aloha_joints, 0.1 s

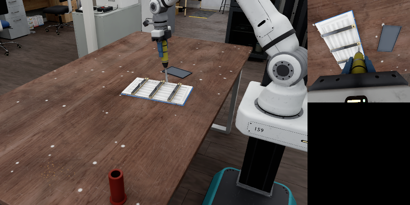R joints 107 38 85 -2 64 -12, -119 -552 168, 1 12 -99, -100 8 0, 34. Torso joints 463. Base. Camera 983 -33 603, -76 -40 -51, -46 89 0
[1.871, 0.671, 1.484, -0.040, 1.115, -0.208, 0.31, 0.463, 0.000, 0.000, 0.000]

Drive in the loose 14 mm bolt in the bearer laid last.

[1.871, 0.671, 1.486, -0.039, 1.116, -0.207, 0.00, 0.463, 0.000, 0.000, 0.000]
